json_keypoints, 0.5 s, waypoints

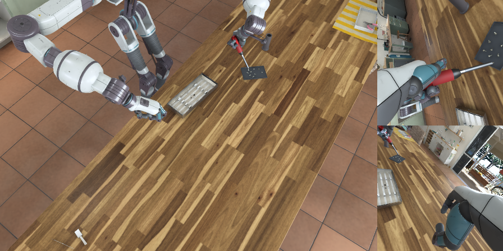R 559 -581 283, 0 0 -100, 86 51 0, 17, tips 25 32 133, 26 85 135, 9 55 93. L 577 72 184, -32 -58 -75, 52 -77 37, 0, tips 83 -118 98, 32 -40 85, 7 -40 74. Base. Camera 1125 -1093 1469, -30 42 -86, 82 58 0
{"right": {"points": [558.3, -581.2, 403.2, 542.5, -590.8, 283.2, 574.7, -571.9, 283.3], "thumb": [24.5, 32.0, 133.0], "index": [25.8, 84.7, 134.8], "middle": [8.7, 54.7, 92.6]}, "left": {"points": [615.7, 142.2, 273.1, 582.3, 64.6, 187.3, 571.9, 79.9, 179.8], "thumb": [83.4, -118.0, 97.8], "index": [31.6, -40.0, 85.3], "middle": [7.2, -39.7, 73.9]}, "base": [0.0, 0.0, 0.000]}

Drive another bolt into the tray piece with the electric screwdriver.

{"right": {"points": [557.6, -581.1, 403.7, 542.1, -590.6, 283.6, 574.2, -571.7, 283.7], "thumb": [24.5, 31.8, 133.0], "index": [25.8, 84.8, 134.9], "middle": [8.8, 53.9, 92.9]}, "left": {"points": [618.4, 81.6, 298.2, 612.3, -17.6, 230.2, 593.6, -11.8, 226.4], "thumb": [82.9, -117.3, 98.9], "index": [31.7, -42.3, 79.2], "middle": [6.8, -47.0, 69.8]}, "base": [-0.1, -0.1, 0.000]}
